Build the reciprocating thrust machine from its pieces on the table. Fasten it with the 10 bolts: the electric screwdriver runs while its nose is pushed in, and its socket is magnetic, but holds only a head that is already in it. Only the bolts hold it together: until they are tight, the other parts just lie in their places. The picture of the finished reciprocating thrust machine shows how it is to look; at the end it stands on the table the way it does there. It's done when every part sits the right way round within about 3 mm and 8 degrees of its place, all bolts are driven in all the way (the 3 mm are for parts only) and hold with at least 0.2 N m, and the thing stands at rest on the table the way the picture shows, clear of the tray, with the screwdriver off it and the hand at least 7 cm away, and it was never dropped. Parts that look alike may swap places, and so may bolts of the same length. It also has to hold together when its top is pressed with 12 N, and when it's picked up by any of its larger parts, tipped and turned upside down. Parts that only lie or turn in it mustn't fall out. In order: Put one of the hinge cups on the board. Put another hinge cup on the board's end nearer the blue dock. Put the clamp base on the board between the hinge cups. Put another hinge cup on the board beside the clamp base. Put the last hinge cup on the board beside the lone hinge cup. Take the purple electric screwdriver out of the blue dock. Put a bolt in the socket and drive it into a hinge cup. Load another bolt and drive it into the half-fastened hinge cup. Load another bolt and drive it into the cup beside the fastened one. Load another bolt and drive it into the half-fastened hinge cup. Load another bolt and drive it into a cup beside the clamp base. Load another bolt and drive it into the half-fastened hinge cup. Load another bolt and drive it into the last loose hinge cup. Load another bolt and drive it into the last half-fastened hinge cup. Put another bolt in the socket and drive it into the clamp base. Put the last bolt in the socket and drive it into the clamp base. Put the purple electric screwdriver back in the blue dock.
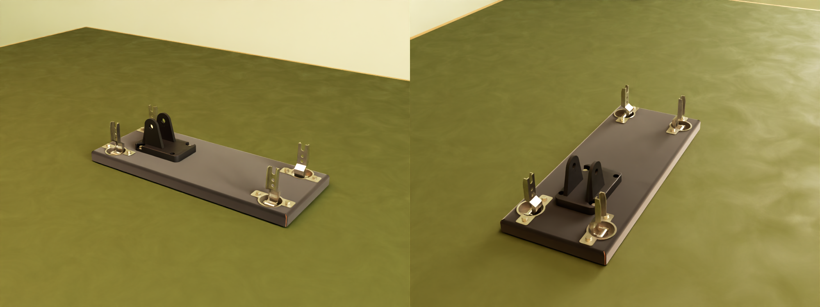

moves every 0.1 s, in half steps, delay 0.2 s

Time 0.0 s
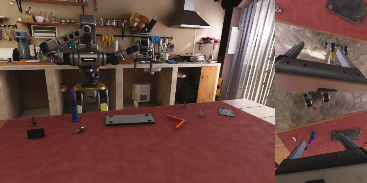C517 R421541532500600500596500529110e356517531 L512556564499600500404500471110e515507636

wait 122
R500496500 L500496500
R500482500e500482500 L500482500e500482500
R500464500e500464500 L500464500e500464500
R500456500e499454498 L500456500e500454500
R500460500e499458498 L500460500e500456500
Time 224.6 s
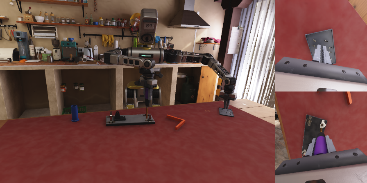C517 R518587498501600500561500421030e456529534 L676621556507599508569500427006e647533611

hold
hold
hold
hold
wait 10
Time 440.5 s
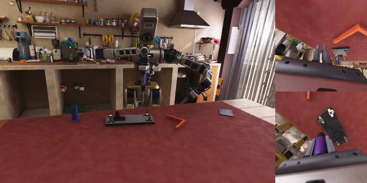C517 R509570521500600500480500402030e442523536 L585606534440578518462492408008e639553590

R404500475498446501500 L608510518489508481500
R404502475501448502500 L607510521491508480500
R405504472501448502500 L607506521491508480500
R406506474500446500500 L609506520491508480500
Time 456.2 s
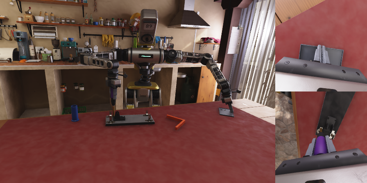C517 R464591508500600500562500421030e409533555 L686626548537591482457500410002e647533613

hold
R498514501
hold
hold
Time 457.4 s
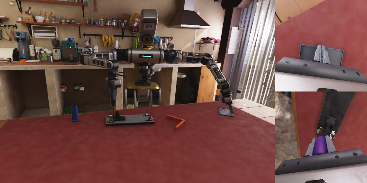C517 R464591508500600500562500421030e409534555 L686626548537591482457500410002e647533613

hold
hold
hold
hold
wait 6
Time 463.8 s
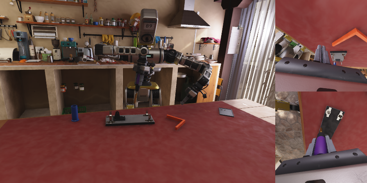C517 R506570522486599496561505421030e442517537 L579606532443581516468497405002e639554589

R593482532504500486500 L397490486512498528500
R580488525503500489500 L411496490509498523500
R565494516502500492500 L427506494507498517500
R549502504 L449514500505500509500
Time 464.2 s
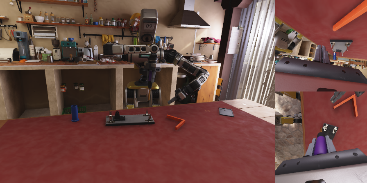C517 R526566529496600499561501421030e457516535 L555604529428566522470499405002e630563580

R533506497 L468516505502500503500
R517504497 L484510505
hold
hold
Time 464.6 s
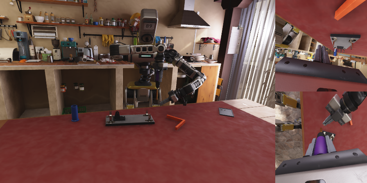C517 R538566531500600500561500421030e466517535 L543606529423558524470501404002e624569577

hold
hold
hold
hold
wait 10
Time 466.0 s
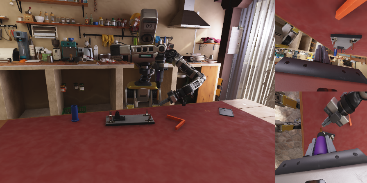C517 R538566531500600500562500421030e467517535 L543606529423559524471500404002e624569577

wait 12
R502500499
R509504495
R516508491
R517510493
R513508495
R505506497
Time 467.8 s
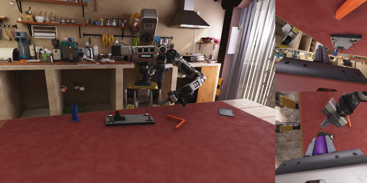C517 R541568529500600500561500421030e468517535 L543606529423559524471500404002e624569577

R502506499500502500500
R500504500500536500500
R500502500500576500500
R500502500499598498500
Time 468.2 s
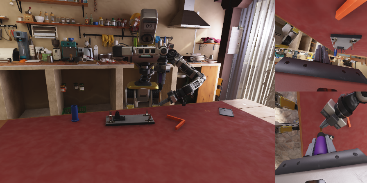C517 R542569529500600500558500419030e470518535 L543607529423559524471500404002e624569577

R500502500499604498500
R500502500500604500500e499486503
R500502500500604500500
R500502500500604500500
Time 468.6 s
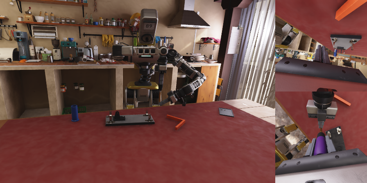C517 R542570529500600500489500401030e470517535 L543607529423559524471501404002e624569577

R498500501500600500500
R498502501500560500500 L500496500
R501502502500510500500
R501502502500490500500
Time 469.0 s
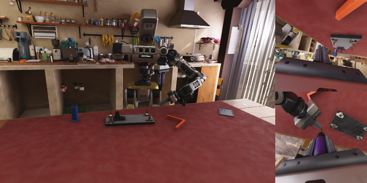C517 R542569529500600501425500433030e470514535 L543607529423559524470500404002e624569577

hold
hold
hold
R500502500500498500500
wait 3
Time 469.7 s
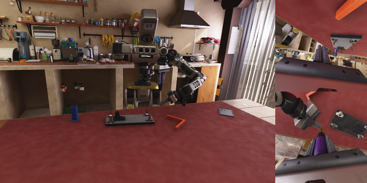C517 R542569529500600500427500432030e470514535 L543607529423559524470500404002e624569577

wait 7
R500498500
R501492502500494500500
R501492502500462500500
R500496500499424498500
R500498500499406498500 L501502502500500500500
R500498500500404500500 L500502500
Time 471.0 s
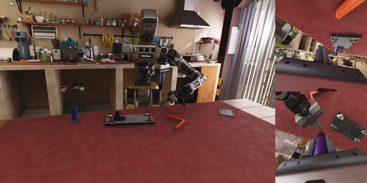C517 R542569529500600500442500419030e470514535 L542606529422558524470500404002e624569577

R500498500500404500500
R500496500500402500500
R500498500500402500500
R500500500500408500500
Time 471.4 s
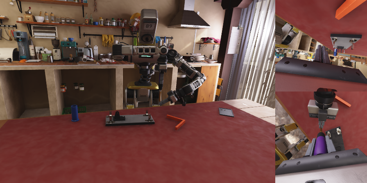C517 R542568529500600500511500401030e470517535 L542606529422558524471500404002e624569577

R500502500500440500500
R500504500500482500500
R501504502500536500500
R501502502500580500500
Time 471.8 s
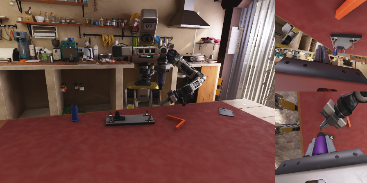C517 R542569529500600500560500420030e470518535 L542606529422558524470500404002e624569577

R500502500500598500500
R500502500500602500500 L500498500
R500502500500604500500
R500502500500604500500
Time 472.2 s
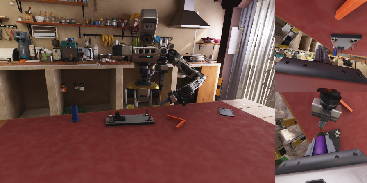C517 R542569529500600500507500400030e470518535 L543607529423559524471500404002e624569577

R500502500500604500500
R500500500500598500500e499484503
R500500500500556500500
R500500500500506500500
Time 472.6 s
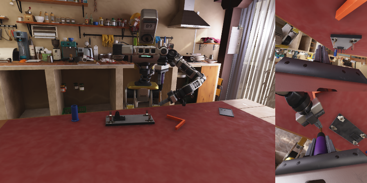C517 R542570529500600501435500424030e470516535 L543607529423559524470500404001e624569577

R500502500500490500500
hold
hold
hold
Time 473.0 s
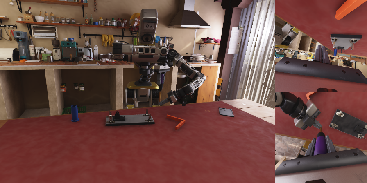C517 R542570529500600501427500432030e470514535 L542607529423559524471500404002e624569577

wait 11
R500494500500494500500
R498484501500486500500
R497482502499466498500
R495488503499440498500
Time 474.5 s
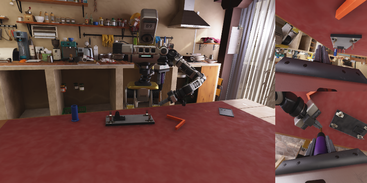C517 R542568529499600501430500428030e470514535 L542606529422558524470500404002e624569577

R495494503500424500500
R495496503500420500500
R492496502500418500500
R492498502500418500500
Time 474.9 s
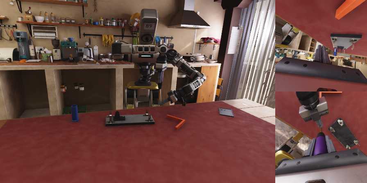C517 R541567530500600500468500405030e469514535 L542606529422558524470500404002e624569577

R492498502500420500500
R493496504500420500500
R493494504500428500500
R495496503500442500500
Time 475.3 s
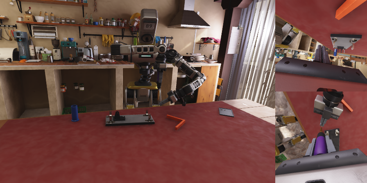C517 R539566530500600500536500407030e467517535 L543606529422558524471500404002e624569577

R498498501500464500500
R500498500500486500500
R500498500500496500500
hold
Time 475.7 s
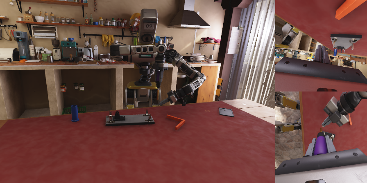C517 R538566531500600500561500421030e466517534 L543606529422558524471500404002e624569577

hold
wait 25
R507502496
R517508493
R519510493
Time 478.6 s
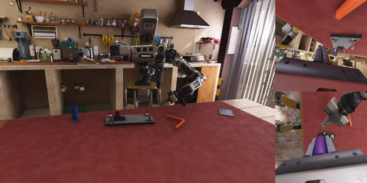C517 R538566531500600500562500421030e467517534 L543606529422558524470500404002e624569577

R513508495
R506508499
R502508499500502500500
R500506500500532500500
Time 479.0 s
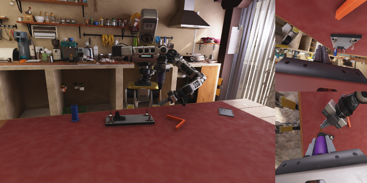C517 R541568529500600500562500421030e470518535 L543606529422558524470500404002e624569577

R502502499500572500500
R500502500500596500500
R500502500500604500500
R500502500500604500500
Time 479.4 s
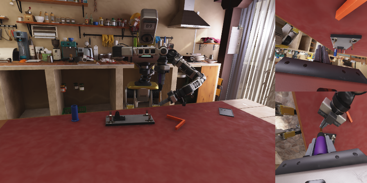C517 R542570529500600500539500408030e470518535 L543607529423559524471500404002e624569577

R500502500500604500500
R500500500498604501500
R500500500498602501500
R500500500500566500500
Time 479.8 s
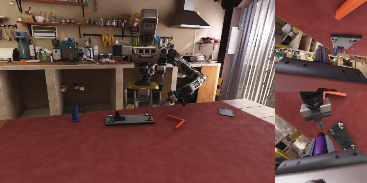C517 R542570529500600501463501407030e470517535 L543607529423559524470500404001e624569577

R500500500500514500500
R500500500500490500500
hold
hold
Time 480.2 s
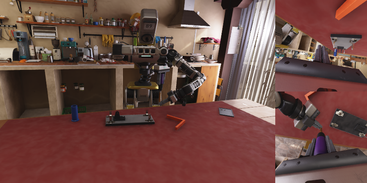C517 R542570529500600501425500434030e470516535 L542607529423559524470500404002e624569577

hold
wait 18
L500500500500500500515
L500500500500500500507
hold
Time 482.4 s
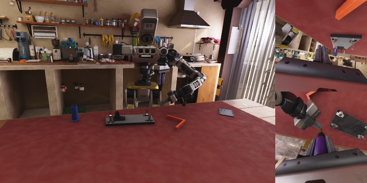C517 R542570529500600501427500431030e470516535 L542607529423559524470500404002e624569577

hold
hold
hold
hold
hold
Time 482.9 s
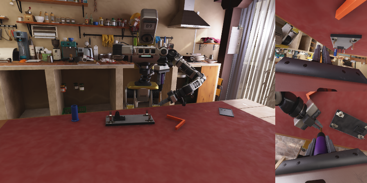C517 R542570529500600501427500431030e470516535 L542607529423559524470500404008e624569577

R497494499500498500500 L506498499
R494482497500496500500 L519494493
R478478494500490500500 L540490493493506500500
R446488487500476500500 L563490500477518500500e530476515
R418500483500462500500e420502498 L578492507459530501500
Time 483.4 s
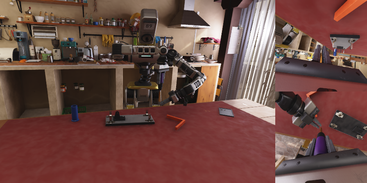C517 R541568529500600500429500429030e470515535 L545606528423559524470500405008e624568577

R404504478500456500500 L588500516444544500500
R402504474500454500500 L592506523436554498500
R403504473500452500500 L595510528436558498500
R403504473501452502500 L595508528438560497500
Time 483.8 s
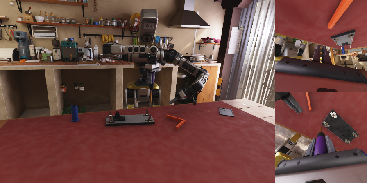C517 R520568524500600500456500410030e449516536 L566605531430568522443465426008e634561585

R403506476501454502500 L593504529441564495500
R402508474500454500500 L592504527444566496500
R402506474500452500500 L593508524446568495500
R403504476501452502500 L593510524448570494500
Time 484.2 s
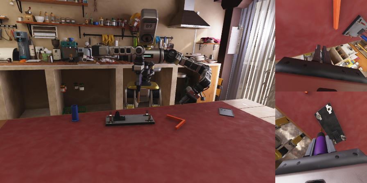C517 R499570518500600500490500401030e430520541 L586606537441579518419444481008e641554595

R404504475500452500500 L593508524450572494500
R406504474500452500500 L593508524454574492500
R405504477498454501500 L595508523456576491500
R405504477498454501500 L596508522459576489500
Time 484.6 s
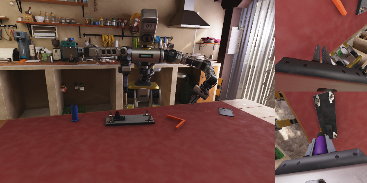C517 R480571513501600500521500402030e419522547 L604608542452586515422450537008e644547602

R405506477500452500500e459502540 L597506524462578490500
R416516479501458502500 L597506524465580488500
R444536487501472502500 L594506526468580489500
R470552492500486500500 L592508527471582487500
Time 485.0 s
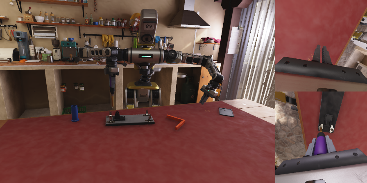C517 R460573508501600500553499415030e408524557 L625610547466593511456474586008e647538609

R489550497500494500500 L594508526473582486500
R497540499 L594506526478582485500
R501530502 L595506528481584483500
R500524500 L591508525483584482500
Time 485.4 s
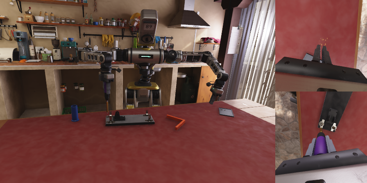C517 R453583507500600500562500421030e405528560 L646611552481598506513497599008e647529614

L586510524487578482500
L572518520492566486500
R503498501 L549528513495546491500
L527536507497526495500
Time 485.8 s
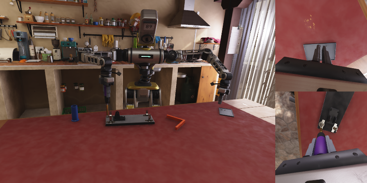C517 R453587507500600500562500421030e405530560 L665613558495600502567502575008e647524616

L513534502498512497500
L506526499
L502514499
hold
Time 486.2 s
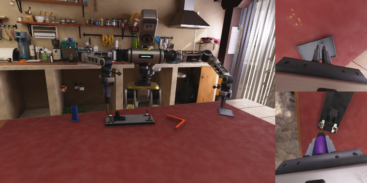C517 R454587507500600500562500421030e405530560 L671620559499600500579501561008e647527615

hold
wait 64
L500502500503500501500
R500496500 L498504504508492509500
R501496497 L497506506516484519500
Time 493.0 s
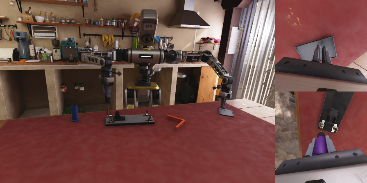C517 R454587507500600500562500421030e405530560 L671621559499600500579501562008e647528615

L496508509520480523500
R502500499 L493508508521478525500
R500504500 L493506508524478525500
R500504500 L495508507525478523500e485558446
